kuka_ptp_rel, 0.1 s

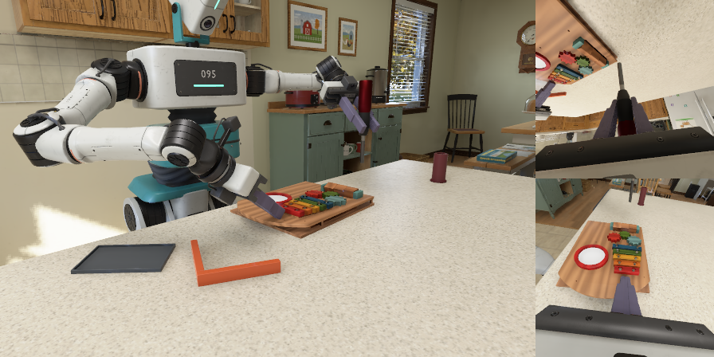R joints 59 42 -62 81 -69 66 -65, 526 -87 40, 1 77 -64, 100 -2 0, 0. L joints 85 75 -79 129 -121 53 -136, 532 227 193, 75 -29 -60, 36 93 0, 29. Torso joints 257. Base. Camera 1026 -543 283, -73 63 -25, 66 75 -2

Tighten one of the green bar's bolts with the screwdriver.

R: PTP_REL {A1 0.00, A2 -0.05, A3 -0.01, A4 -0.07, A5 0.00, A6 0.00, A7 -0.03}
R: GRIP(1.0)
L: PTP_REL {A1 0.74, A2 -3.88, A3 -0.74, A4 -0.70, A5 -1.17, A6 0.89, A7 1.37}
L: GRIP(0.0)
